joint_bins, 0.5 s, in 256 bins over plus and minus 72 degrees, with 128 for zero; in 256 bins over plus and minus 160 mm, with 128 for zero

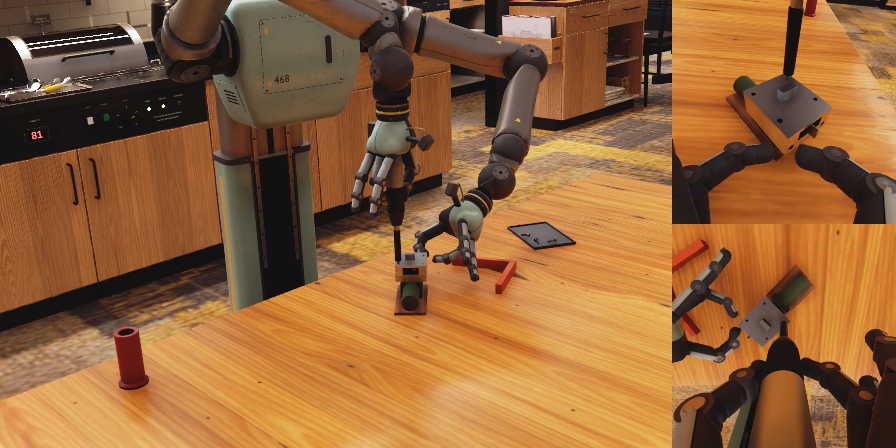R joints 126 6 -130 99 -50 31 -102, 514 -34 201, -3 0 -100, 22 -98 0, 24, tips 0 -22 144, 23 77 145, 0 20 146, -23 77 145. L joints 65 53 -103 102 -11 17 144, 503 47 54, 15 -87 -47, -98 -17 0, 16, tips 0 18 129, 23 -101 131, 0 -16 131, -23 -101 131. Torso joints 701. Base. Camera 1766 -872 660, -82 47 -32, 51 86 -6

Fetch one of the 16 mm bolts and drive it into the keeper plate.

126 128 127 127 128 128 127 20 128 128 128 128 128 128 128 128 128 128 128 128 128 128 128 128 128 128 128 33 128 128 128 128 128 128 128 128 128 128 128 128 128 128 128 128
